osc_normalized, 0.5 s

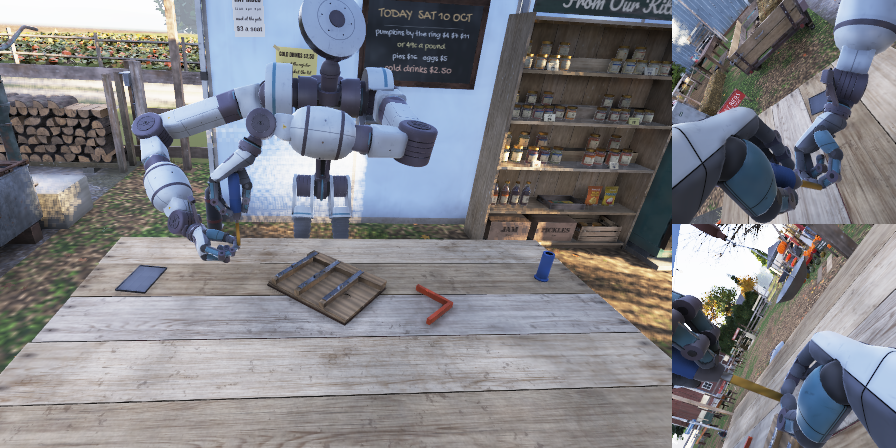R 601 -288 162, 17 98 -3, 97 -17 -19, 0, tips 22 50 134, 28 67 135, 9 55 83. L 600 -297 291, 16 15 -97, -22 97 12, 21, tips 21 -31 153, 33 -74 154, 9 -72 154. Base. Camera 1658 -118 750, -90 10 -43, 9 100 5

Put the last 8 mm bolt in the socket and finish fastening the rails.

[0.000, 0.000, 0.000, 0.000, 0.000, 0.000, 1.00, 0.001, 0.006, 0.001, 0.000, 0.000, 0.000, 0.000, 0.000, 0.000, 0.008, 0.010, 0.028, 0.000, 0.000, 0.000, 0.89, 0.005, -0.004, -0.006, 0.000, 0.000, 0.000, 0.000, 0.000, 0.000, 0.000, 0.000, 0.000]
